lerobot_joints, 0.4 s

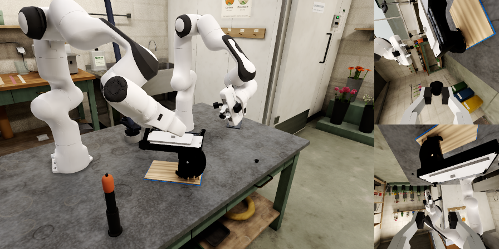R joints 41 3 -30 123 53 73 -116, 541 -129 319, -24 72 -66, -97 -24 9, 37. L joints -28 -4 22 146 79 74 -61, 499 236 263, 12 -93 -36, 13 37 -92, 15. Camera 1133 -550 649, -69 60 -41, 65 76 2
{"right_j1.pos": 40.7, "right_j2.pos": 3.0, "right_j3.pos": -30.1, "right_j4.pos": 122.8, "right_j5.pos": 53.1, "right_j6.pos": 73.0, "right_j7.pos": -115.9, "right_grip.pos": 46, "left_j1.pos": -27.8, "left_j2.pos": -3.8, "left_j3.pos": 21.9, "left_j4.pos": 145.8, "left_j5.pos": 78.8, "left_j6.pos": 73.8, "left_j7.pos": -60.9, "left_grip.pos": 19}

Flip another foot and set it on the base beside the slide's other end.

{"right_j1.pos": 42.7, "right_j2.pos": 9.4, "right_j3.pos": -26.1, "right_j4.pos": 117.6, "right_j5.pos": 69.5, "right_j6.pos": 78.4, "right_j7.pos": -133.5, "right_grip.pos": 46, "left_j1.pos": -23.5, "left_j2.pos": -6.0, "left_j3.pos": 23.3, "left_j4.pos": 151.9, "left_j5.pos": 105.9, "left_j6.pos": 83.6, "left_j7.pos": -77.1, "left_grip.pos": 11}
